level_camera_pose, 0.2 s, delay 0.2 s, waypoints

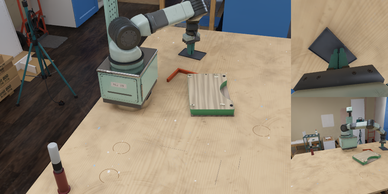R 229 960 1783, -1 100 4, -90 0 -43, 6. Camera 1749, -3 58 81, 100 5 0
R557740696499600504410500457006

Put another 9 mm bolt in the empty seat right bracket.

R562730676509599489407505464000
